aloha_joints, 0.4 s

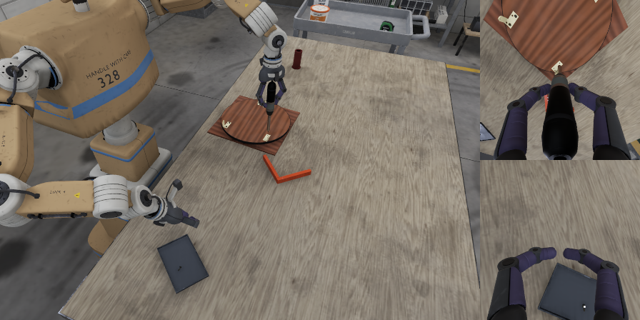R joints 55 54 -60 94 -62 -2 133, 445 -254 62, 24 51 -83, 96 -27 11, 9, tips 0 -13 130, 0 12 131. L joints 112 7 -131 56 -65 37 5, 529 224 180, 4 -2 -100, 71 71 2, 23, tips 0 20 146, 0 -20 146. Torso joints 473. Base. Camera 762 -677 824, -25 65 -71, 93 37 1
[1.959, 0.125, -2.294, 0.973, -1.140, 0.646, 0.090, 0.19, 0.000, 0.020, 0.146, 0.000, -0.020, 0.146, 0.958, 0.938, -1.040, 1.637, -1.078, -0.031, 2.315, 0.07, 0.000, -0.013, 0.130, 0.000, 0.012, 0.131, 0.473, 0.000, 0.000, 0.000]

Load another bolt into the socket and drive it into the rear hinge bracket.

[1.960, 0.127, -2.291, 0.976, -1.140, 0.642, 0.093, 0.07, 0.000, -0.003, 0.136, 0.000, 0.015, 0.128, 1.235, 0.808, -1.289, 1.207, -1.319, -0.015, 2.061, 0.07, 0.000, -0.013, 0.130, 0.000, 0.013, 0.131, 0.474, 0.000, 0.000, 0.000]
